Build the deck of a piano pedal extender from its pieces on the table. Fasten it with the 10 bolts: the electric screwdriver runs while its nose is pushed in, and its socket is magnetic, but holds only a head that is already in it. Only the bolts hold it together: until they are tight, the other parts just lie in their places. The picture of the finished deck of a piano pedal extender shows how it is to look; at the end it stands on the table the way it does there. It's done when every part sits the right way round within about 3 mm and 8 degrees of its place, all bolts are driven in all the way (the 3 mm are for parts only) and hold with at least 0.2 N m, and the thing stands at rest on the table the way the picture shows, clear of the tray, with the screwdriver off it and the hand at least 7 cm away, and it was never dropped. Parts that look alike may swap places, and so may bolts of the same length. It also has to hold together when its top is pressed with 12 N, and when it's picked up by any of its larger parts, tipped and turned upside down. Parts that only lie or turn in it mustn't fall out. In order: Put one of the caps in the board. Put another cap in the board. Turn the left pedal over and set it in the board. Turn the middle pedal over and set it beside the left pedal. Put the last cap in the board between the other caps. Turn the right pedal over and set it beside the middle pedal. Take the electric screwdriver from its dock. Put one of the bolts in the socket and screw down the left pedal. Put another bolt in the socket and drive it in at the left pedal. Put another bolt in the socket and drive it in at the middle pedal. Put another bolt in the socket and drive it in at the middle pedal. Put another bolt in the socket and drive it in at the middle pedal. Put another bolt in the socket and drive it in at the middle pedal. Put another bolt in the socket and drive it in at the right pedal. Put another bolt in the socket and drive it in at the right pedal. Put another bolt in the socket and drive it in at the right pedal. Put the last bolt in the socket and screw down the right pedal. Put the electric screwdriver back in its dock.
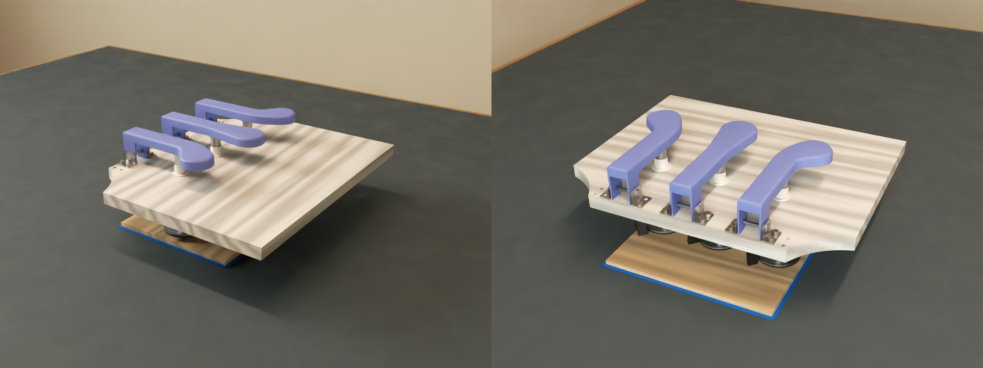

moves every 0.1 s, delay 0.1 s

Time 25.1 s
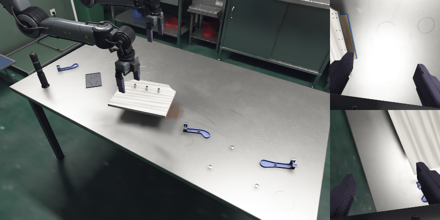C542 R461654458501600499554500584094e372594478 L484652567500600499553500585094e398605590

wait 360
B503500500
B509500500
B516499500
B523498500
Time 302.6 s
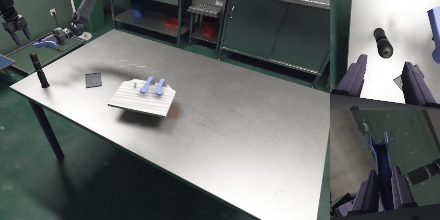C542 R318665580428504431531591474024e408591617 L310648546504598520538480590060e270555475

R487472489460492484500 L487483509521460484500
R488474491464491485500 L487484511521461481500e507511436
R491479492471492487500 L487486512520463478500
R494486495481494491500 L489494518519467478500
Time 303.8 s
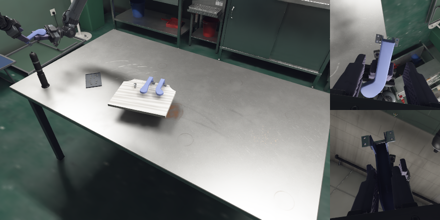C542 R312653576436478426557550435024e395593614 L304651564509574567444448565060e279572450

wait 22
L501503503500500500477
L501510510501501499500
L502515514
L501513513
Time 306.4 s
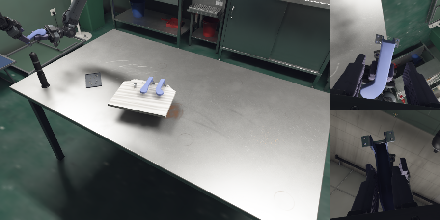C542 R312653576436478426557550435024e395593614 L304653566510574567444448565060e280573452

L501511510e502504514
L501510509
L501508508
hold
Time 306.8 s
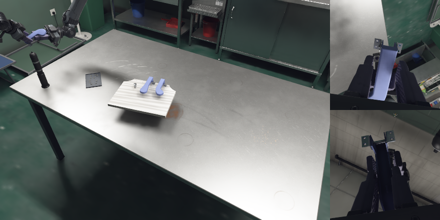C542 R312653576436478426557550435024e395593614 L305659571510573567444448565037e282576459

hold
hold
hold
hold
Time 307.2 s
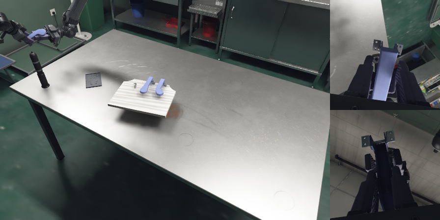C542 R312653576436478426557550435024e395593614 L305659572510573567444448565037e282576459

hold
hold
L500500500500500500463
hold
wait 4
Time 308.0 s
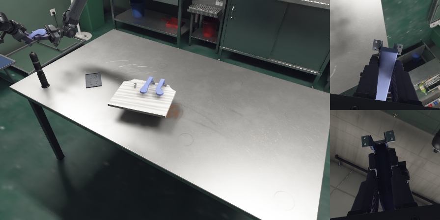C542 R312653576436478426558550435024e395593614 L305659572510573567444448565023e282576459

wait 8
R499500500500500500516
hold
hold
hold
hold
R500500500
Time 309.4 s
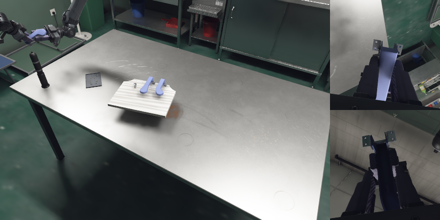C542 R312653576436478426558550435039e395593614 L305659571510573567444448565023e282576459

hold
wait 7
L500500500
R506502507
R514505516
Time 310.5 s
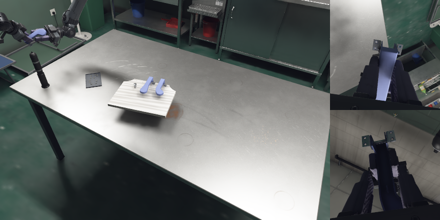C542 R312653577436478426558550435040e395593614 L305659572510573567444448565023e282576459

R521507525
R524508530
R523507527
R519506521
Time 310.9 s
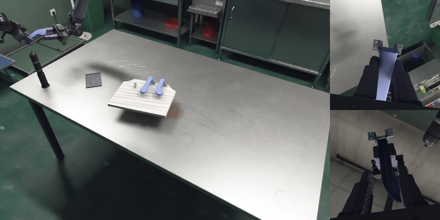C542 R322657589436478426558550435040e395591618 L305659572510573567444448565023e282576459

R511504512
R503501504
hold
hold
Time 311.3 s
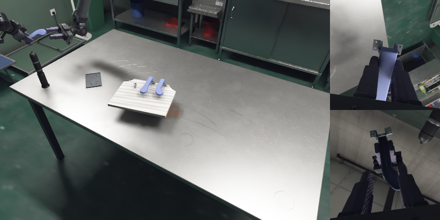C542 R325658592436478426558550435040e394591618 L305659572510573567444448565023e282576459

hold
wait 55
R500502505501500496500 L500496496499505504500
R499505515504501487500 L499487487496515514500
R499508524506503478500 L498478479493525521500
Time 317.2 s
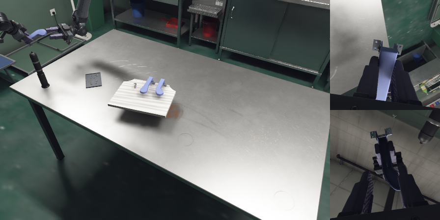C542 R325658593435482426560548436040e397589620 L305658570510575565451446569023e279573459

R500510531508504472500 L499473473491532525500
R501511534509506469500 L500472469490536526500
R501510536509508469500 L499473469490538525500e477458509
R502511537510509469500 L499478472490539523500
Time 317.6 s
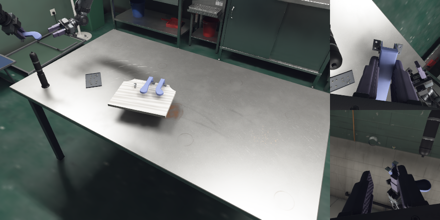C542 R324662607430520432571527435040e414584626 L304646559508586551511449585023e269556460

R501510539510511470500 L497487476489540521500
R502509539510514471500 L496496480488542519500
R504510538511516472500e511492504 L494503483488542517500e494474530
R504510538511516473500 L494508484488543515500
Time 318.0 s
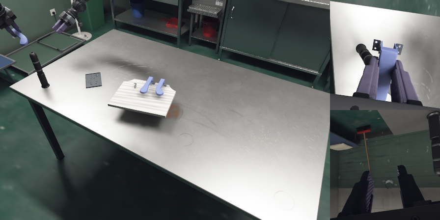C542 R325666623437559450565506424040e421579629 L302641550505595532572474564023e265543470

R503509538511517474500 L493511486488543513500
R502507535512517477500 L492512488488543510500
R503506528510515481500 L492513488487544508500
R503504519507510488500 L493512488489540506500e506488532
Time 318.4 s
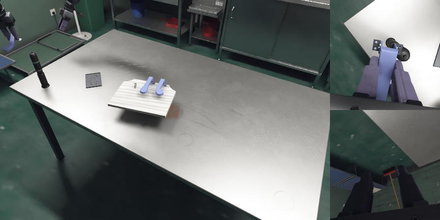C542 R326670639454586476544499410040e419577631 L299645545502599512600497507023e266537484

R502501509504504495500 L495509491491530503500
L497505494494519502500
R500500500 L499502498497509501500
hold
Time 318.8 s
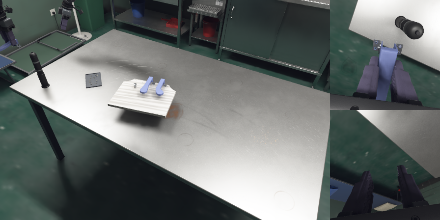C542 R326671643460590483539500408040e418578632 L298649542499600500595501468023e268534491

hold
L500499500
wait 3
B498499497
B495498490
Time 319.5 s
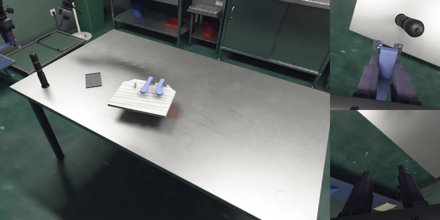C542 R326671643460590483539500408040e419578632 L298649542499600499594501467023e268534491

B491497482
B486496473
B481494464
B477493456
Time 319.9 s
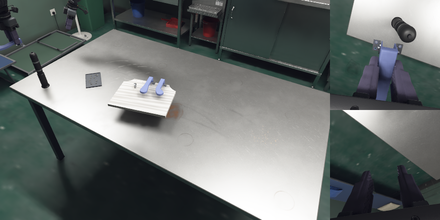C542 R339671645459590486533500405040e434578627 L304649547499600500592500461023e273534500

B473492450
B470491443
B467490437
B464490431
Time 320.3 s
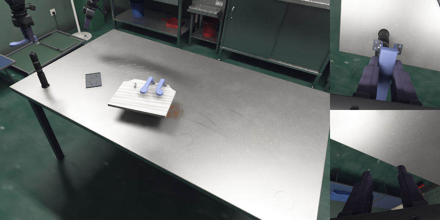C542 R375671648457590492517500401040e467578614 L324649556499600500585500447023e285534516

B462489427
B460489424
B459489422
B458489420
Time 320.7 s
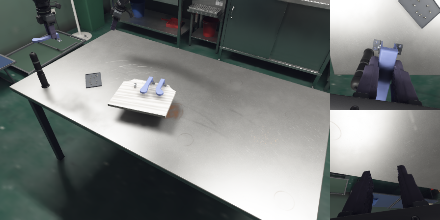C542 R423671642456590502494500400040e506578588 L353649564499600500570500429023e307534534

B458488419
B458488420
B458488421
B459489423
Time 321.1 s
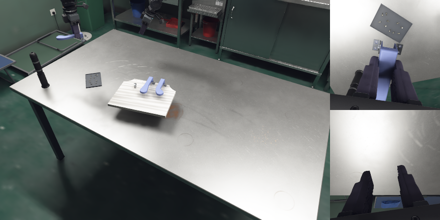C542 R473671624458590513470500405040e540578550 L386649565499600500551500414023e333534547

B461490426
B464490431
B467490436
B470491441
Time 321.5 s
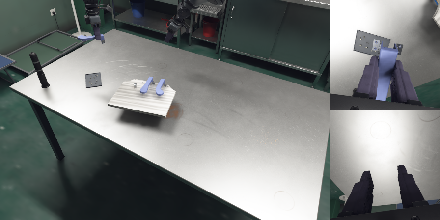C542 R512671596462590522450500414040e561578512 L414649559499600500530500405023e359534553

B473492448
B476493455
B480494462
B485495470
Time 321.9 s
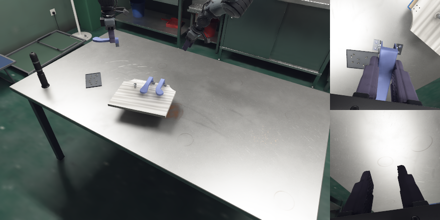C542 R535671573466590528437500422040e570578484 L433649551499600500515500401023e376534554

B490496479
B494498488
hold
hold
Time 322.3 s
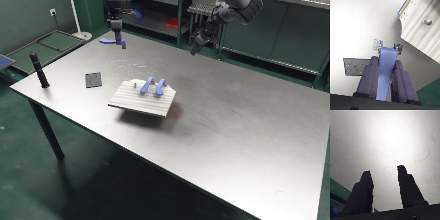C542 R543671564468590529433500426040e572578476 L440649548499600500510500400023e381534554

hold
R500500500499500500500
hold
hold
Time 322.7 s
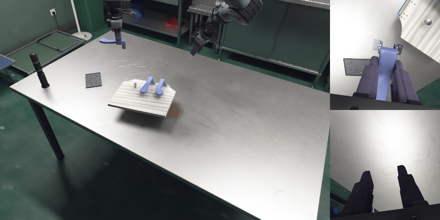C542 R542671564468590529433499426040e571578476 L439649548499600500510500400023e381534554

hold
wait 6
R500499500 L500499500
R500497500 L500497500
R500496500 L500495500
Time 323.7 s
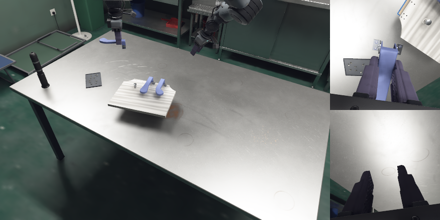C542 R542670564467590529433499426040e572578476 L439649548499600500510500400023e381534554

hold
hold
R500500500
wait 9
L501501500500499500500
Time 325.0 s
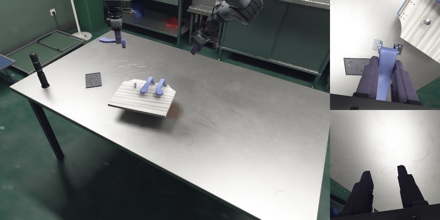C542 R543670564467590529433499426040e572578476 L439648548499600500510500400023e380534554

L507508495500490500500
L515517489500479500500
L521525484500470500500
L523529482500465500500
